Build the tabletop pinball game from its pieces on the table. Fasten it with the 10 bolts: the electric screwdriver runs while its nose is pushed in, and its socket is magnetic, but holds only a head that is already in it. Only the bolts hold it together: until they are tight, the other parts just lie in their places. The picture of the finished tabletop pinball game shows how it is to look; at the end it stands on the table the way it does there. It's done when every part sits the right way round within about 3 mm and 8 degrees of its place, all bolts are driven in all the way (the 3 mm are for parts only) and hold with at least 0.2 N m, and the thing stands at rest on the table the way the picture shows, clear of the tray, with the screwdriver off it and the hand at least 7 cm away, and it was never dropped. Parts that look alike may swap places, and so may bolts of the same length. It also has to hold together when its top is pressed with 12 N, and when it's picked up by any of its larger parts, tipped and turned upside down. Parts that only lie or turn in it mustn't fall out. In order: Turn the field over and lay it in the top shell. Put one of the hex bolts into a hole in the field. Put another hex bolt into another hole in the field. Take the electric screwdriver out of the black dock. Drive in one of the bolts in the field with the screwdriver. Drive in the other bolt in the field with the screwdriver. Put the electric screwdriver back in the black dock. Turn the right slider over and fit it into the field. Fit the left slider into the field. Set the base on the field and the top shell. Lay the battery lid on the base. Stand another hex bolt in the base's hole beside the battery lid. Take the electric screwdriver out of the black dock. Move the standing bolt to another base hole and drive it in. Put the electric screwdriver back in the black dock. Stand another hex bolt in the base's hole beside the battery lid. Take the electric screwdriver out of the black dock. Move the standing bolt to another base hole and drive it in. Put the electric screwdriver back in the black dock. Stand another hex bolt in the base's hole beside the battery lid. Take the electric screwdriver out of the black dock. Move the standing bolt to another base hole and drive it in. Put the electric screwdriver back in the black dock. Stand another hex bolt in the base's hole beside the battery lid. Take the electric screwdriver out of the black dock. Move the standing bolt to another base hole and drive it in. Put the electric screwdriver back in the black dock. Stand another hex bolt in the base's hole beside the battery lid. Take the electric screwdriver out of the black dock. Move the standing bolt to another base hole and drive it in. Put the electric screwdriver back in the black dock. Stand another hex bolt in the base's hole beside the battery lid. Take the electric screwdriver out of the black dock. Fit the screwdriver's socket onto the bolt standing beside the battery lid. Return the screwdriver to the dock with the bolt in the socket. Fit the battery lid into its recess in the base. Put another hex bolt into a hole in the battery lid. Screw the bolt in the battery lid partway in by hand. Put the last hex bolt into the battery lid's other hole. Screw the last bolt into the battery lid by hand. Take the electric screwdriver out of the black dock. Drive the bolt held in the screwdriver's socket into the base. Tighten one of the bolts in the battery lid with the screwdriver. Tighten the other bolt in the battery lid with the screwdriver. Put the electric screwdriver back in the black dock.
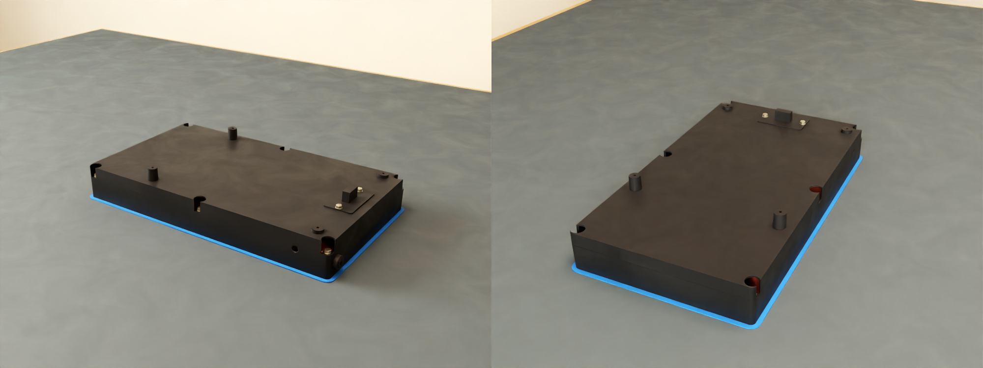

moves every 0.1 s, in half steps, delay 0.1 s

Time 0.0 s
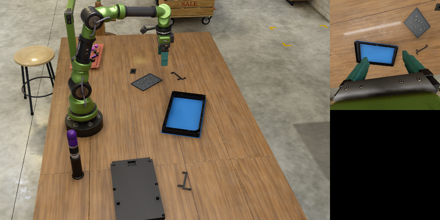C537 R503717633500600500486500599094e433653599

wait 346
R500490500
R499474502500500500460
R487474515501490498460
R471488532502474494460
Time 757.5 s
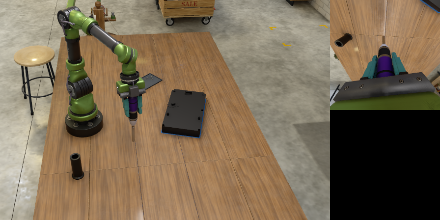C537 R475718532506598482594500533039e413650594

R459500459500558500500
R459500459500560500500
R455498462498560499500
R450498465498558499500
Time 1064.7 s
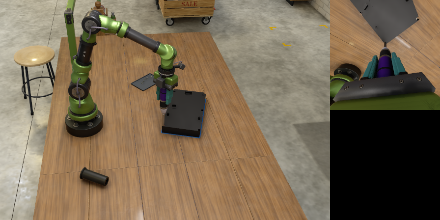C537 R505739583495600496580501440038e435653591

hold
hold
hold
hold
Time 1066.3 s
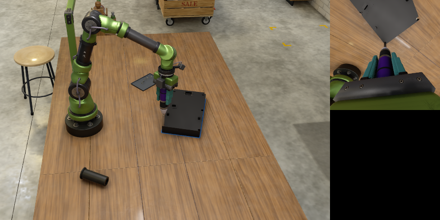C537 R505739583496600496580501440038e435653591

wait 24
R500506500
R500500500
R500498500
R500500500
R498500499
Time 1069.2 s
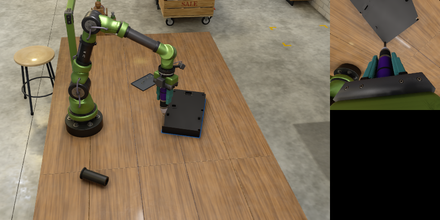C537 R505738583496600496580501440038e435653591

R499500497
hold
R503500499
R504500501
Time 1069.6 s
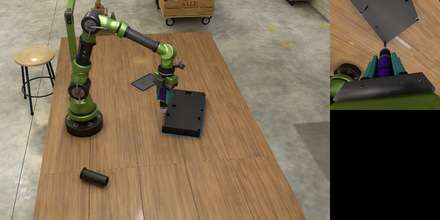C537 R505738583496600497580501440038e435653591

hold
R499498502
R496498501
R496498499
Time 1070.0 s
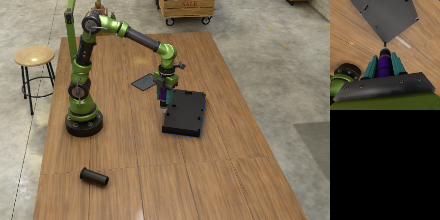C537 R505738583496600496580501440038e435653591

R499498497
R501498498
R502496501
hold
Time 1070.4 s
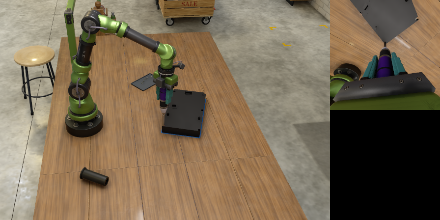C537 R505738583496600497580501440038e435653591

R499494502
R497494501
hold
R499496497
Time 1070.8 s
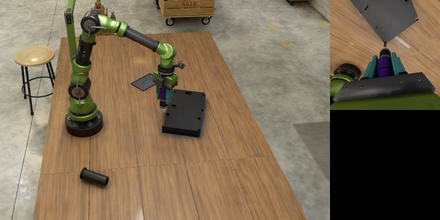C537 R505738583496600496580501440038e434653591

R501496498
R503498499
R504496501
R502494501
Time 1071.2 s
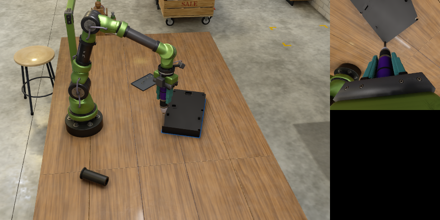C537 R505738583496600496580501440038e435653591

R498494499
R498494499
hold
hold
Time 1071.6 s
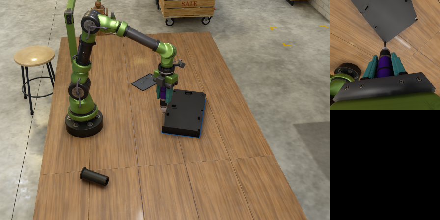C537 R505737583496600496580501440038e434653591

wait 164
R500486500
R501470498
R497466491508496494500
R490470478519490487500
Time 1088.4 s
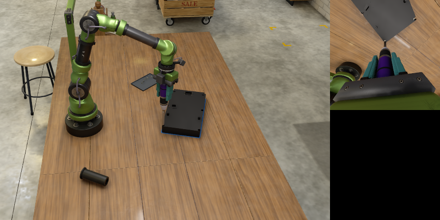C537 R505733582496600497580501441038e433653591

R485476470525486483500
R481480469527484481500
R481484469529482482500
R481488467528482484500
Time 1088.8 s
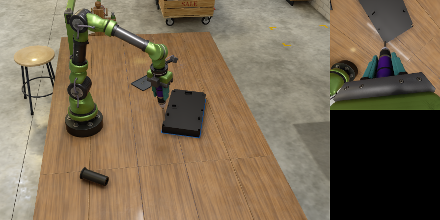C537 R501728576509598517587501450038e425651589

R479490466528484484500
R479490466530484485500
R479492466532484487500
R479494466532482487500
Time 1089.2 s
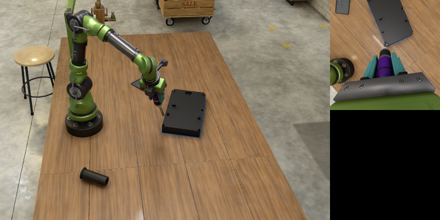C537 R497726569516590540592501461038e425651587

R479496466532482487500
R478498465531484489500
R477504467533484490500
R475510467532482492500e540524441
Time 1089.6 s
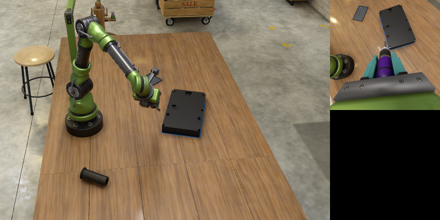C537 R492726561517576563596501473038e432653580

R475522467532482492500
R475536467534484492500
R476554469531484495500
R478568472528486497500
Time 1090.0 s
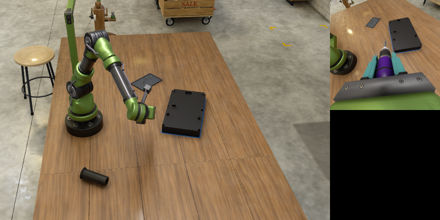C537 R487732554511557581599500486038e442660566

R482578477524488497500e548564431
R485582481520490498500
R490580484515492499500e543566453
R492576487511496499500e541564463
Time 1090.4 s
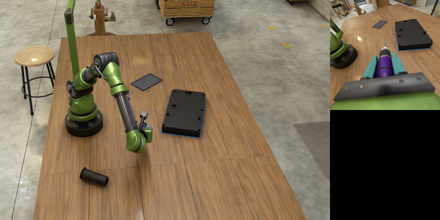C537 R483750549504542591600500495038e452673550

R494564492506498500500
R497552497
R500538500
R500526500
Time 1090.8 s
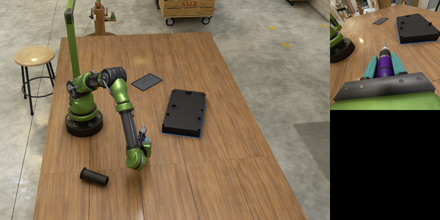C537 R482763547503538592600500497038e458685544

R500514500
hold
hold
hold
R500498500503500499500
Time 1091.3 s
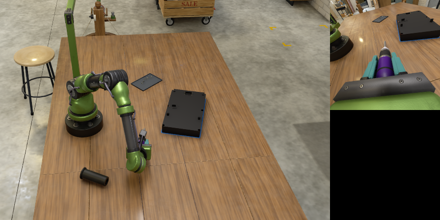C537 R482766547503538592600500497038e460687543

hold
hold
hold
R501504498
R501508498
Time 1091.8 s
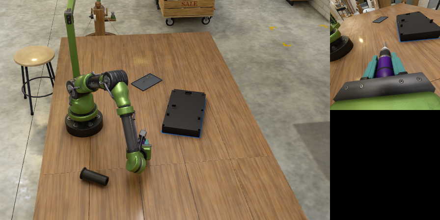C537 R482766547503538593600500497038e460687543

R502512501
R502514501
R500514500
R500514500
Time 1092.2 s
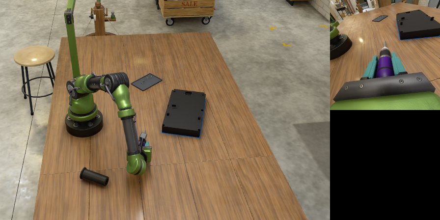C537 R482769547503537593600500497038e461689542

R500516500
R500516500
R501518498496498501490
R501518498
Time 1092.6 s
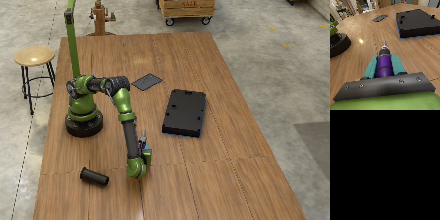C537 R482772547503536593600500496037e461692540

R500518500
R500518500
R500520500
R500522500492500499500
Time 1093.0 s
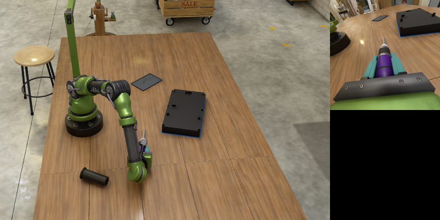C537 R483775547503534594600500497036e462695539

R498520499
R500514500
hold
hold
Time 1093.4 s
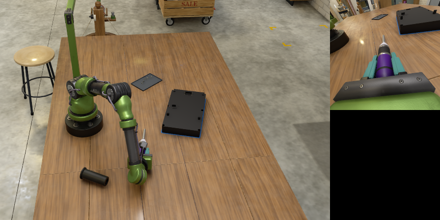C537 R483778547503533594600500497036e463698538

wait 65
R498504499491500501509
hold
hold
hold
R502502501494500500509
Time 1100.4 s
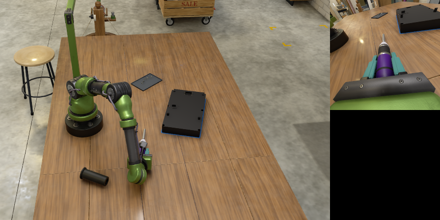C537 R483779547503536593600500497037e463697538

R500500500
R500498500498500499509
hold
hold
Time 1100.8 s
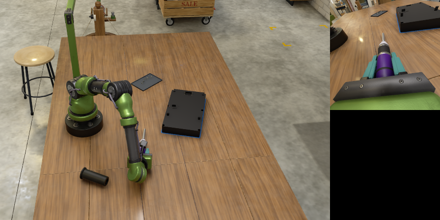C537 R483779547503538593600500497037e463696540

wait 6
R501500498500500500521
hold
R500500500
hold
hold
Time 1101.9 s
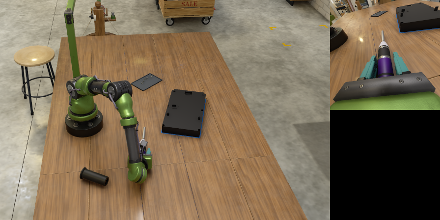C537 R483779547503538593600500497054e463697539

hold
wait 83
R500488500
R500472500
R494454500500498500500
